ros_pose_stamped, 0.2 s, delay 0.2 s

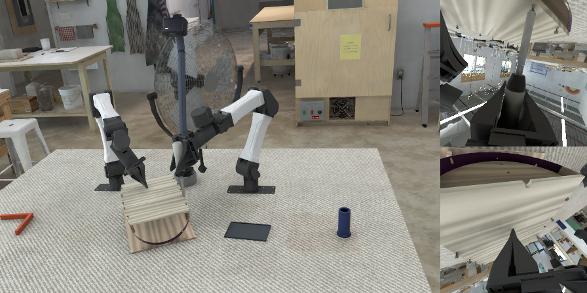R 284 -67 129, 21 59 -78, -68 66 31, 0. L 355 83 231, 78 -57 -27, 59 81 0, 29. Camera 1657 535 852, -91 -20 -37, -18 98 -8
right_pose: {position: {x: 0.2841, y: -0.0669, z: 0.1285}, orientation: {x: -0.325, y: 0.885, z: 0.255, w: 0.212}}
right_gripper: {position: 0.0000}
left_pose: {position: {x: 0.3549, y: 0.0826, z: 0.2309}, orientation: {x: 0.248, y: 0.757, z: -0.188, w: 0.574}}
left_gripper: {position: 0.0295}

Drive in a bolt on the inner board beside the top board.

right_pose: {position: {x: 0.2842, y: -0.0670, z: 0.1285}, orientation: {x: -0.325, y: 0.885, z: 0.256, w: 0.213}}
left_pose: {position: {x: 0.3564, y: 0.0816, z: 0.2305}, orientation: {x: 0.249, y: 0.758, z: -0.188, w: 0.573}}
left_gripper: {position: 0.0194}
